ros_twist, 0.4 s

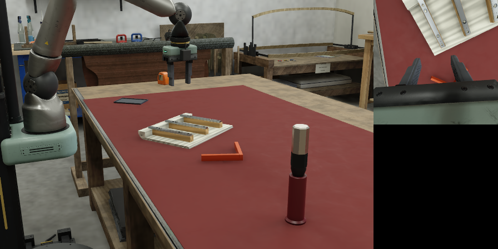R 486 -192 225, -1 4 -100, 98 21 0, 56. Base. Camera -25 -1586 496, 34 90 -28, 93 -36 -2

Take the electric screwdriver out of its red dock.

twist: {linear: {x: 0.023, y: -0.081, z: 0.006}, angular: {x: 0.04, y: 0.01, z: -0.56}}
gripper: {position: 0.056}
cmd_vel: {linear: {x: 0.000, y: 0.000}, angular: {z: 0.000}}
